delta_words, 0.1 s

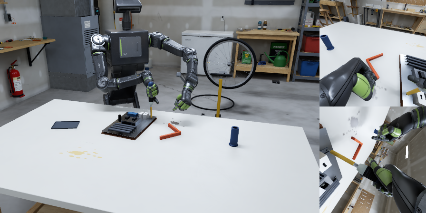R -76 541 1546, -46 25 -85, 88 4 -46, 0, tips 65 96 78, 21 30 70, 5 29 60, -11 28 55, -27 37 70. L 91 619 1557, -63 77 -8, -25 -10 96, 0, tips 21 -44 80, 17 -47 124, 6 -44 74, -10 -40 66, -22 -38 60. Base. Camera 1476, 0 36 93, 100 0 0

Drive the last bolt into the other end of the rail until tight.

R down 2 away 1 tipaway 0 open 1t499499502i500500497m500502499r500501498l500501497 L right 0t500500500i500500500m500500501r500500500l500500500 B500500500
